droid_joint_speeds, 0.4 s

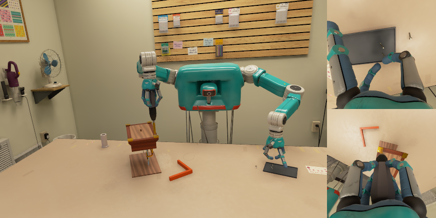R joints 99 41 -71 42 -85 104 -57, 606 -270 371, 0 1 -100, -17 -98 -1, 25, tips 0 -19 122, 19 0 122, 0 19 123, -17 0 122. L joints 57 51 -63 78 -105 79 -37, 518 317 48, 0 0 -100, 27 -96 0, 9, tips 0 11 111, 96 0 109, 0 -11 112, -96 0 109. Torso joints 451. Base. Camera 1654 -11 643, -95 -19 -27, -17 98 -7

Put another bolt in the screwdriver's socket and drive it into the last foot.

[0.01, -0.02, -0.01, -0.07, -0.01, 0.00, -0.06, 0.92, 0.000, 0.000, 0.000, 0.000, 0.000, -0.002, 0.000, 0.000, -0.002, 0.000, 0.000, 0.000, 0.00, 0.00, 0.00, 0.00, 0.00, 0.00, 0.00, 0.93, 0.000, 0.000, 0.000, 0.000, 0.000, 0.000, 0.000, 0.000, 0.000, 0.000, 0.000, 0.000, 0.000, 0.000, 0.000, 0.000]
